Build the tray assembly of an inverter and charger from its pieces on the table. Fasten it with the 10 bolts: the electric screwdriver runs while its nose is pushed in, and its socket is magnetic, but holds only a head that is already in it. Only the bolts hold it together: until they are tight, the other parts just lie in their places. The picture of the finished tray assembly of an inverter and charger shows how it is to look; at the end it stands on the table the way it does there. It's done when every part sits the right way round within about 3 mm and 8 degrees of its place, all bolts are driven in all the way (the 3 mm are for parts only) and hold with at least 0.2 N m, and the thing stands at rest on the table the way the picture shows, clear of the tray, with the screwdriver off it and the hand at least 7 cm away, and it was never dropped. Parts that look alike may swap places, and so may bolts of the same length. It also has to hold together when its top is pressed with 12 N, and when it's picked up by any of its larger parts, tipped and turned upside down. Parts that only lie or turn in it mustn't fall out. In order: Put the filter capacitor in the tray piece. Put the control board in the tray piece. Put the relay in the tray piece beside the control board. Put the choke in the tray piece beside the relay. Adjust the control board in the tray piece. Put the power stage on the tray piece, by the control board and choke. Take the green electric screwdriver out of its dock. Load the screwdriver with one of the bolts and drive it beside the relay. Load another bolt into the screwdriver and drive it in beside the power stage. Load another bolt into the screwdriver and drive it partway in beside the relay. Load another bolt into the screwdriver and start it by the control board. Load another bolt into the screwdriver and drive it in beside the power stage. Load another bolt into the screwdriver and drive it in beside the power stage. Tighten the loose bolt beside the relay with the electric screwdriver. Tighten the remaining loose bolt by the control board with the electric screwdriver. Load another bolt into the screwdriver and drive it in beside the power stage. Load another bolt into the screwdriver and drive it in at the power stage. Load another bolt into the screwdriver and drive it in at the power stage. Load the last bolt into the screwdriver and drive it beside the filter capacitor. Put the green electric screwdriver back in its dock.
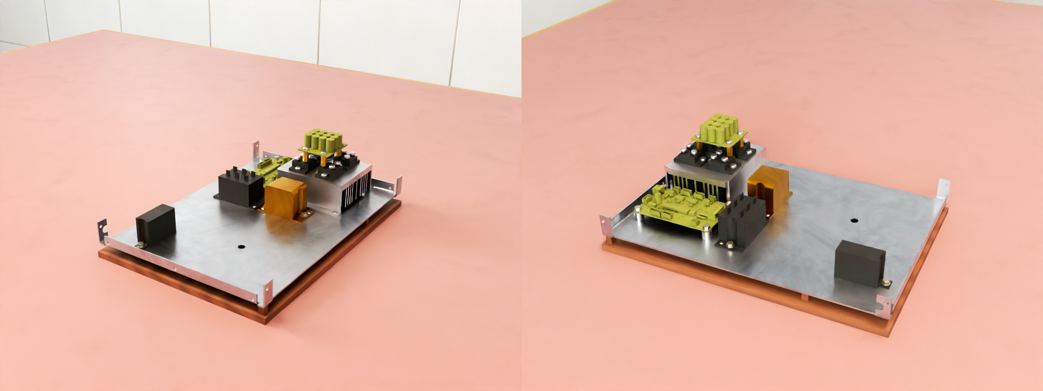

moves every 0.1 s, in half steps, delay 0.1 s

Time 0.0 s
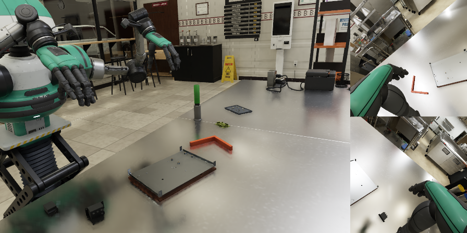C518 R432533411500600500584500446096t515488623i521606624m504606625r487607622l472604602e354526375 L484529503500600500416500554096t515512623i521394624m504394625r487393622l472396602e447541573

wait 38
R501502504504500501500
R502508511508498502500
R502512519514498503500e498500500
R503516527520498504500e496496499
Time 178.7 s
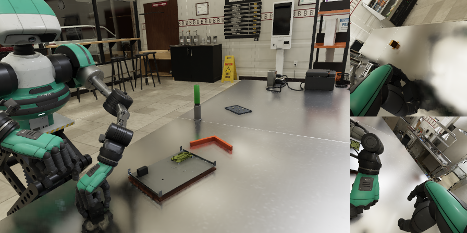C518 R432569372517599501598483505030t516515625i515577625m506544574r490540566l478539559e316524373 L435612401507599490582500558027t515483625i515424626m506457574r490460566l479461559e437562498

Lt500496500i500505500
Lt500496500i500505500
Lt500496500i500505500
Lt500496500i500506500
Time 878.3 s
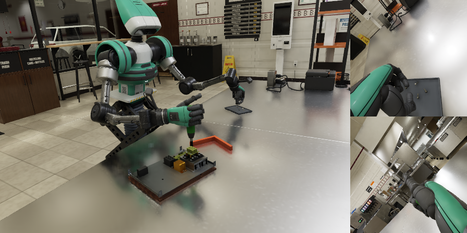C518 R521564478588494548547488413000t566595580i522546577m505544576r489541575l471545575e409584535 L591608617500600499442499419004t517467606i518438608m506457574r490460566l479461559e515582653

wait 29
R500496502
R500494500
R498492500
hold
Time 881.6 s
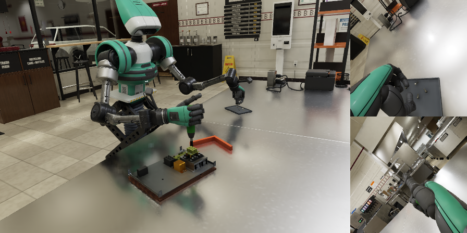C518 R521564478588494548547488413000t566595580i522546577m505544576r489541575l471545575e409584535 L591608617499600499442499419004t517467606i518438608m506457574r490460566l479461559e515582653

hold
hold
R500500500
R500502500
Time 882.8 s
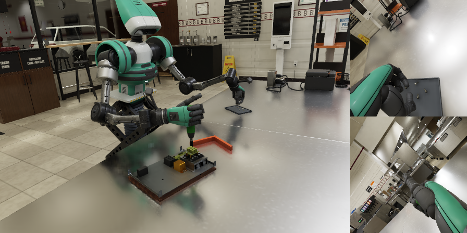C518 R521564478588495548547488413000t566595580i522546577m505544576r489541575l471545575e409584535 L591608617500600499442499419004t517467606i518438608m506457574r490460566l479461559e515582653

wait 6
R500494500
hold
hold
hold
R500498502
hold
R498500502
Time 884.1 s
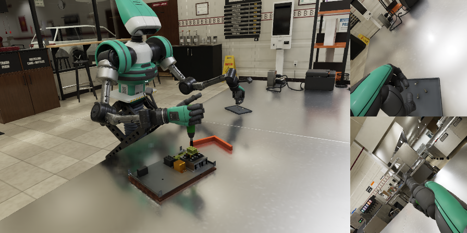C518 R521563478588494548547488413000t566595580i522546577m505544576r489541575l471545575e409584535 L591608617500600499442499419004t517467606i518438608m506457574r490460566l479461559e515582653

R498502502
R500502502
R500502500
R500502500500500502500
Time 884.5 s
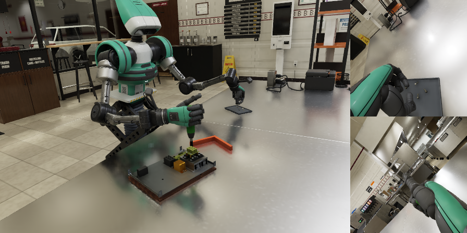C518 R521564478588494548547488413000t566595580i522546577m505544576r489541575l471545575e409584535 L591608617500600499442499419004t517467606i518438608m506457574r490460566l479461559e515582653

R500498500
hold
hold
hold
hold
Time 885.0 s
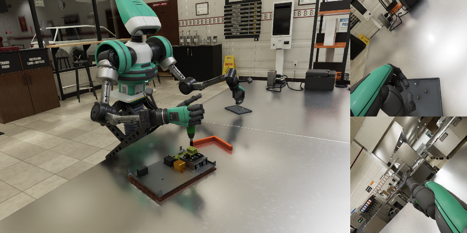C518 R521564478588495548547489413000t566595580i522546577m505544576r489541575l471545575e409584535 L591608617500600499442499419004t517467606i518438608m506457574r490460566l479461559e515582653

hold
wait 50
R500502502
R502506502
R501508504
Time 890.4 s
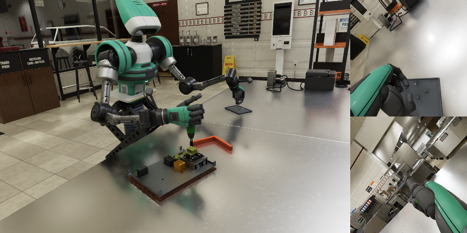C518 R521564478588495548547488413000t566595580i522546577m505544576r489541575l471545575e409584535 L591608617500600499442499419004t517467606i518438608m506457574r490460566l479461559e515582653

R501512504
R502514502
R504516503
R502516502
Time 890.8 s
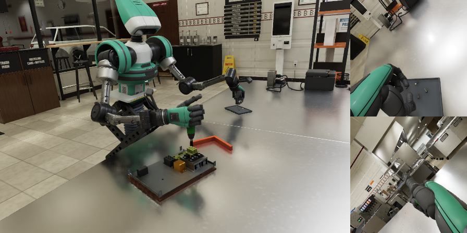C518 R522565479588496548547488413000t566595580i522546577m505544576r489541575l471545575e409584536 L591608617500600499442499419004t517467606i518438608m506457574r490460566l479461559e515582653

R502514500
hold
R500512500
hold
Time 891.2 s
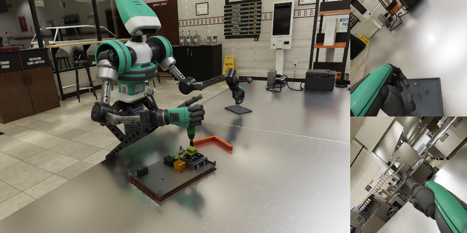C518 R522566479588497548547488413000t566595580i522546577m505544576r489541575l471545575e409584536 L591608617500600499442499419004t517467606i518438608m506457574r490460566l479461559e515582653

R500512500
hold
hold
hold
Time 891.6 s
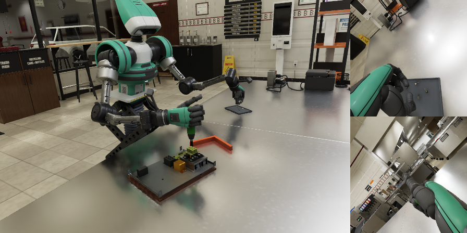C518 R522566479588496548547487413000t566595580i522546577m505544576r489541575l471545575e409584536 L591608617500600499442499419004t517467606i518438608m506457574r490460566l479461559e515582653

R502512500
hold
hold
R500514500
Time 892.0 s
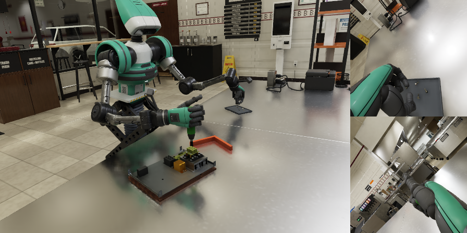C518 R522566479588497548547487413000t566595580i522546577m505544576r489541575l471545575e409584536 L591608617500600499442499419004t517467606i518438608m506457574r490460566l479461559e515582653

hold
hold
hold
hold
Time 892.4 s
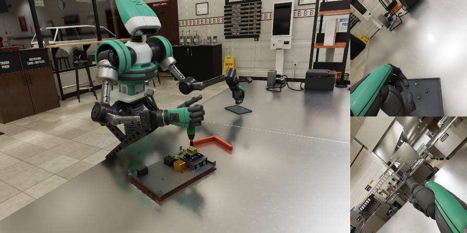C518 R522566479588497548547487413000t566595580i522546577m505544576r489541575l471545575e409584536 L591608617500600499442499419004t517467606i518438608m506457574r490460566l479461559e515582653

hold
hold
hold
R500514500
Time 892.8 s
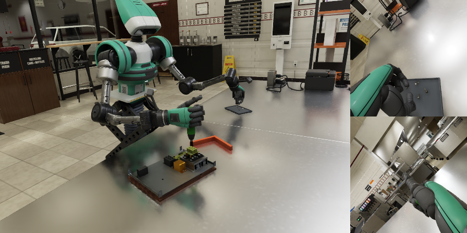C518 R522566479588497548547487413000t566595580i522546577m505544576r489541575l471545575e409584536 L591608617500600499442499419004t517467606i518438608m506457574r490460566l479461559e515582653

hold
hold
hold
hold
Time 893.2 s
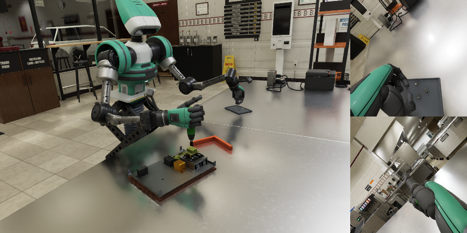C518 R522566479588497548547487413000t566595580i522546577m505544576r489541575l471545575e409584536 L591608617500600499442499419004t517467606i518438608m506457574r490460566l479461559e515582653

hold
hold
hold
hold
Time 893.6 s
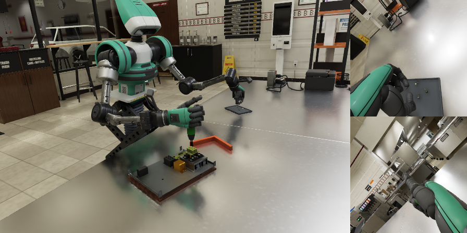C518 R522566479588497548547487413000t566595580i522546577m505544576r489541575l471545575e409585536 L591608617500600499442499419004t517467606i518438608m506457574r490460566l479461559e515582653

hold
hold
Ri500501497m500501497
Rr500500497
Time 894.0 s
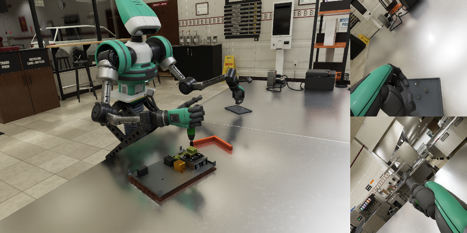C518 R522566479587496548548487413000t566595580i522545577m505543576r489541575l471545575e409584536 L591608617500600499442499419004t517467606i518438608m506457574r490460566l479461559e515582653

hold
hold
R500510498
R500504498
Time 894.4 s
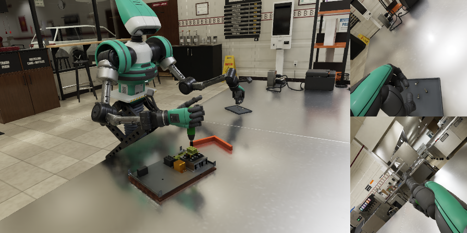C518 R522566479588496548547488413000t566595580i522545577m505543576r489541575l471545575e409584536 L591608617500600499442499419004t517467606i518438608m506457574r490460566l479461559e515582653

R499498496
R497496495
R496496497
hold
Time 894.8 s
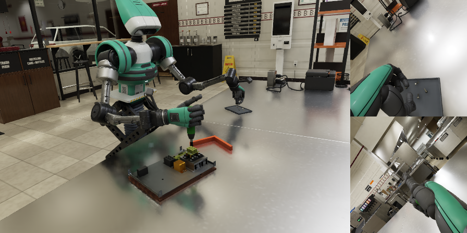C518 R521565479588495548547489413000t566595580i522545577m505543576r489541575l471545575e409584535 L591608617499600499442499419004t517467606i518438608m506457574r490460566l479461559e515582653

hold
hold
hold
hold
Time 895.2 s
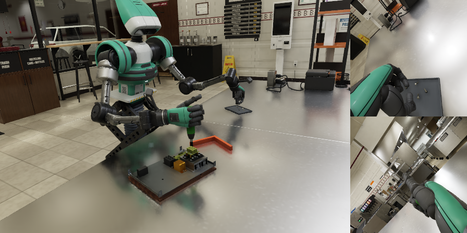C518 R521565478588495548547488413000t566595580i522545577m505543576r489541575l471545575e409584536 L591608617500600499442499419004t517467606i518438608m506457574r490460566l479461559e515582653

hold
hold
hold
hold
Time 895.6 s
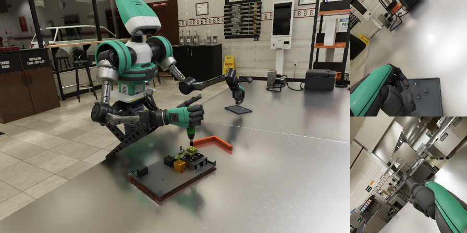C518 R521565478588495548547488413000t566595580i522545577m505543576r489541575l471545575e409584536 L591608617500600499442499419004t517467606i518438608m506457574r490460566l479461559e515582653

hold
hold
hold
hold
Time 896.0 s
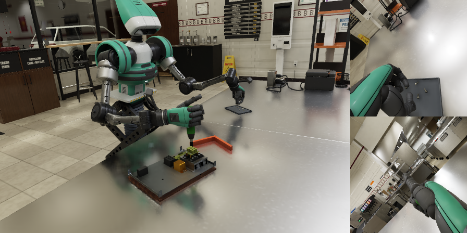C518 R521565479588495548547488413000t566595580i522545577m505543576r489541575l471545575e409584536 L591608617500600499442499419004t517467606i518438608m506457574r490460566l479461559e515582653

hold
hold
hold
hold
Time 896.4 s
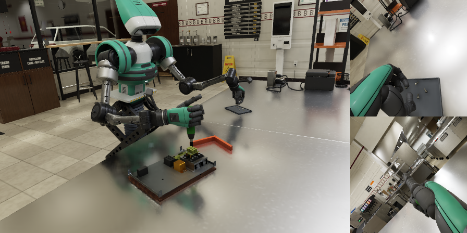C518 R521565479588495548547488413000t566595580i522545577m505543576r489541575l471545575e409584536 L591608617500600499442499419004t517467606i518438608m506457574r490460566l479461559e515582653

hold
hold
hold
hold
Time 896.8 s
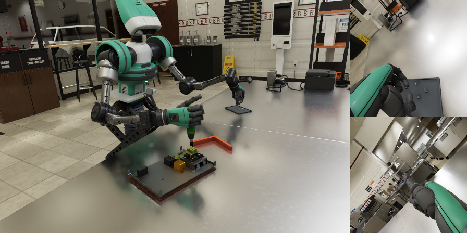C518 R521565479588495548547488413000t566595580i522545577m505543576r489541575l471545575e409584536 L591608617500600499442499419004t517467606i518438608m506457574r490460566l479461559e515582653

hold
hold
hold
hold
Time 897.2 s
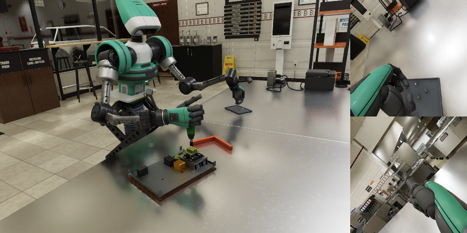C518 R521565479588495548547488413000t566595580i522545577m505543576r489541575l471545575e409584536 L591608617500600499442499419004t517467606i518438608m506457574r490460566l479461559e515582653

hold
hold
hold
hold
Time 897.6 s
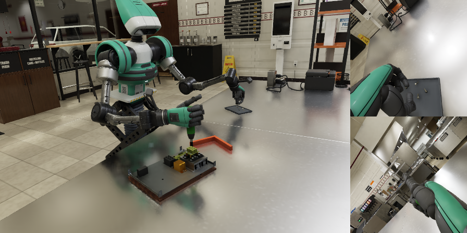C518 R521565479588495548547488413000t566595580i522545577m505543576r489541575l471545575e409584536 L591608617500600499442499419004t517467606i518438608m506457574r490460566l479461559e515582653

hold
hold
hold
hold
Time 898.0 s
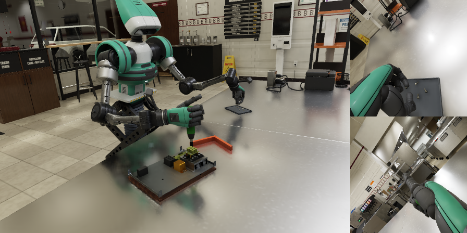C518 R521565479588495548547488413000t566595580i522545577m505543576r489541575l471545575e409584536 L591608617500600499442499419004t517467606i518438608m506457574r490460566l479461559e515582653

hold
hold
hold
hold
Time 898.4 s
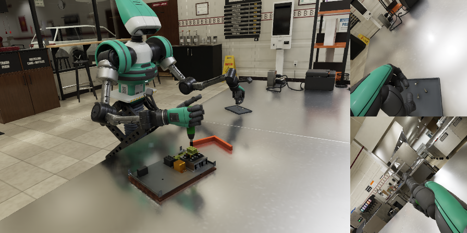C518 R521565479588495548547488413000t566595580i522545577m505543576r489541575l471545575e409584536 L591608617500600499442499419004t517467606i518438608m506457574r490460566l479461559e515582653

hold
hold
hold
hold
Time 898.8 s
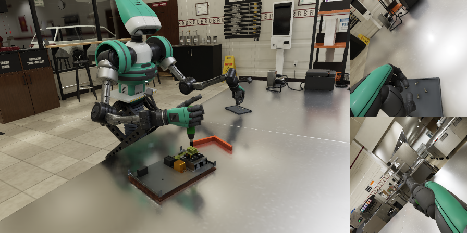C518 R521565479588495548547488413000t566595580i522545577m505543576r489541575l471545575e409584536 L591608617500600499442499419004t517467606i518438608m506457574r490460566l479461559e515582653

hold
hold
hold
hold
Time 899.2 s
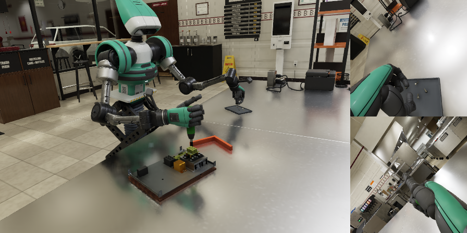C518 R521565479588495548547488413000t566595580i522545577m505543576r489541575l471545575e409584536 L591608617500600499442499419004t517467606i518438608m506457574r490460566l479461559e515582653

hold
hold
hold
hold
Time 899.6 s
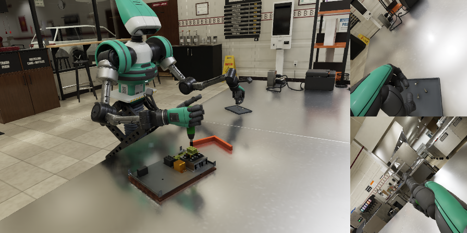C518 R521565479588495548547488413000t566595580i522545577m505543576r489541575l471545575e409584536 L591608617500600499442499419004t517467606i518438608m506457574r490460566l479461559e515582653

hold
hold
hold
hold
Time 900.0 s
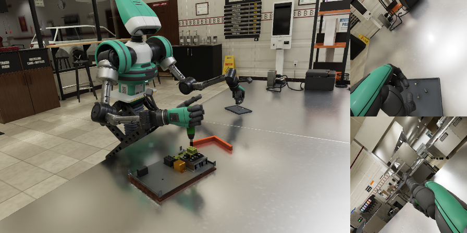C518 R521565479588495548547488413000t566595580i522545577m505543576r489541575l471545575e409584536 L591608617500600499442499419004t517467606i518438608m506457574r490460566l479461559e515582653

hold
hold
hold
hold
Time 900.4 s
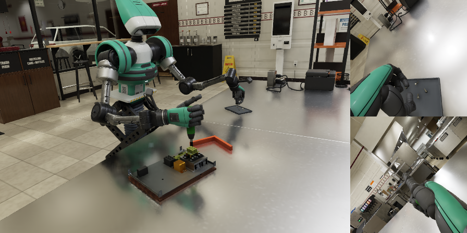C518 R521565479588495548547488413000t566595580i522545577m505543576r489541575l471545575e409584536 L591608617500600499442499419004t517467606i518438608m506457574r490460566l479461559e515582653

hold
hold
hold
hold
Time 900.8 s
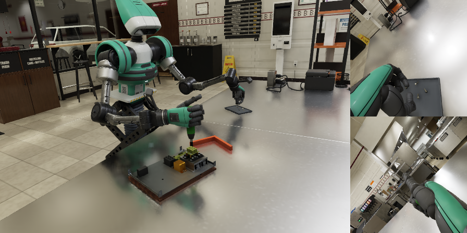C518 R521565479588495548547488413000t566595580i522545577m505543576r489541575l471545575e409584536 L591608617500600499442499419004t517467606i518438608m506457574r490460566l479461559e515582653

hold
hold
hold
hold
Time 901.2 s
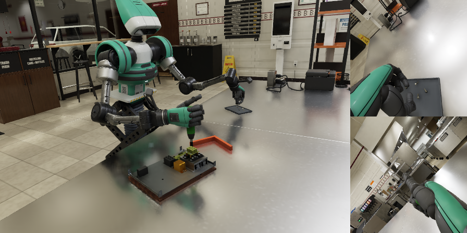C518 R521565479588495548547488413000t566595580i522545577m505543576r489541575l471545575e409584536 L591608617500600499442499419004t517467606i518438608m506457574r490460566l479461559e515582653

hold
hold
hold
hold
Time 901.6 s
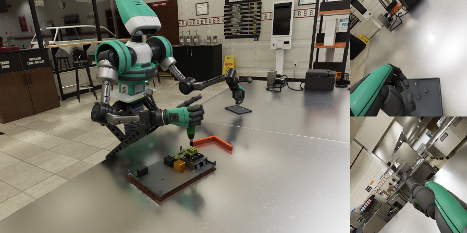C518 R521565479588495548547488413000t566595580i522545577m505543576r489541575l471545575e409584536 L591608617500600499442499419004t517467606i518438608m506457574r490460566l479461559e515582653

hold
hold
hold
hold
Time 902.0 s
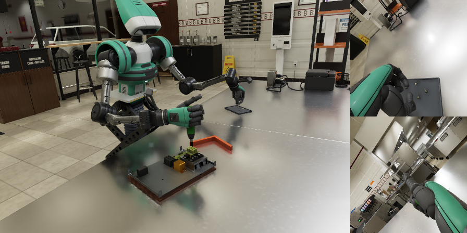C518 R521565479588495548547488413000t566595580i522545577m505543576r489541575l471545575e409584536 L591608617500600499442499419004t517467606i518438608m506457574r490460566l479461559e515582653

hold
hold
hold
hold
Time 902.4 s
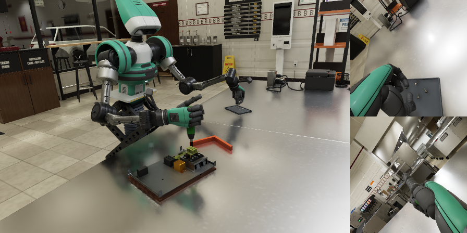C518 R521565479588495548547488413000t566595580i522545577m505543576r489541575l471545575e409584536 L591608617500600499442499419004t517467606i518438608m506457574r490460566l479461559e515582653

hold
hold
hold
hold
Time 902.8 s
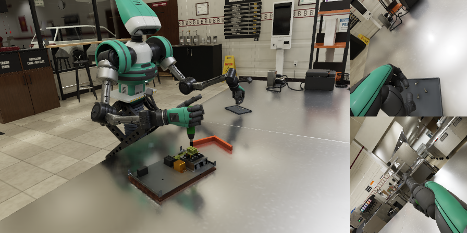C518 R521565479588495548547488413000t566595580i522545577m505543576r489541575l471545575e409584536 L591608617500600499442499419004t517467606i518438608m506457574r490460566l479461559e515582653

hold
hold
hold
hold
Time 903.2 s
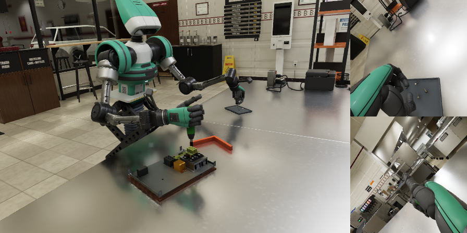C518 R521565479588495548547488413000t566595580i522545577m505543576r489541575l471545575e409584536 L591608617500600499442499419004t517467606i518438608m506457574r490460566l479461559e515582653

hold
hold
hold
hold
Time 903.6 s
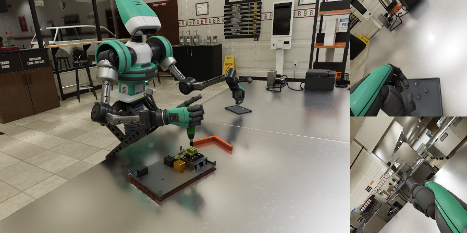C518 R521565479588495548547488413000t566595580i522545577m505543576r489541575l471545575e409584536 L591608617500600499442499419004t517467606i518438608m506457574r490460566l479461559e515582653

hold
L500502498502502498500
L503506496507510493500
L506512493513516488500
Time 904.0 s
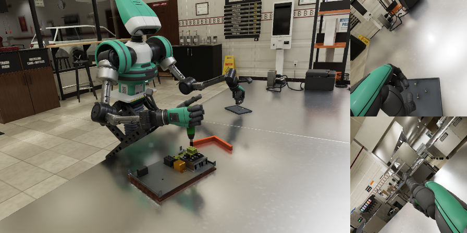C518 R521565478588495548547488413000t566595580i522545577m505543576r489541575l471545575e409584536 L591608616501600502440502420004t517467606i518438608m506457574r490460566l479461559e515582653

L508516491518522483500
L508520489518524483500
L508522491518522483500
L507522493513518486500
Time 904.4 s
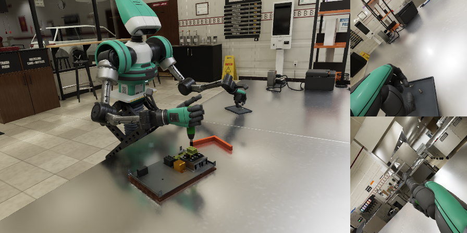C518 R521565479588495548547488413000t566595580i522545577m505543576r489541575l471545575e409584536 L593612615514598513429519432004t517467606i518438608m506457574r490460566l479461559e514584656

L503522496508510491500
L500518502
L492510509
L487502516
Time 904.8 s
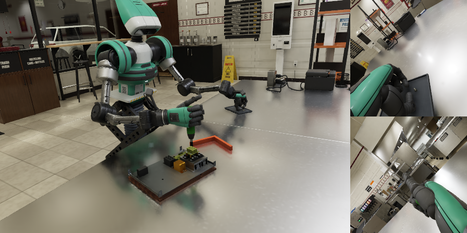C518 R521565478588495548547488413000t566595580i522545577m505543576r489541575l471545575e409584536 L593616615518597516427524436004t517467606i518438608m506457574r490460566l479461559e512585658

L486498520
L490498520
L496500522
L500496520
